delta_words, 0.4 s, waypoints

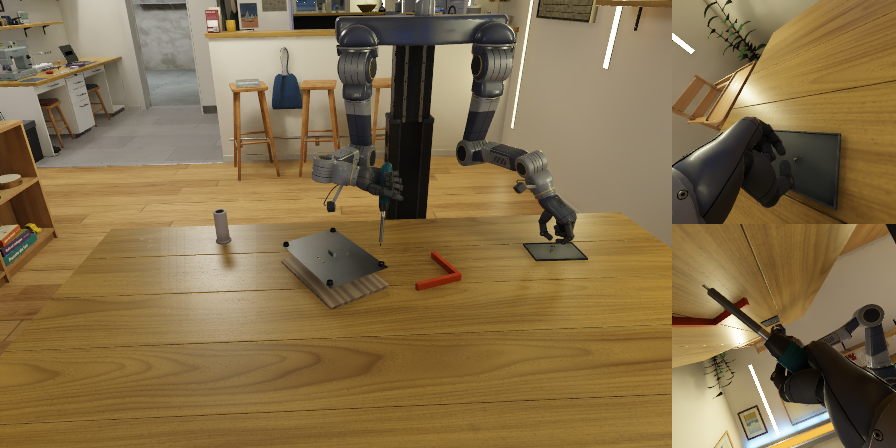R 173 474 1161, 69 -19 -70, 68 50 53, 0, tips 35 64 103, 20 38 68, 5 37 68, -9 33 63, -21 31 60. L 622 650 1174, 1 100 -1, -66 1 75, 1, tips 17 -35 106, 18 -59 108, 6 -43 74, -10 -40 66, -22 -39 60. Base. Camera 677, -1 44 90, 100 2 0

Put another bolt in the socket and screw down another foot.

R left 82 up 25 near 26 tipaway 16 cw 18 tipright 8t500501499i500506489m500506490r499510489l500509489 L down 1 open 1t500500499i500500500m500500500r500500500l500500500 B500500500
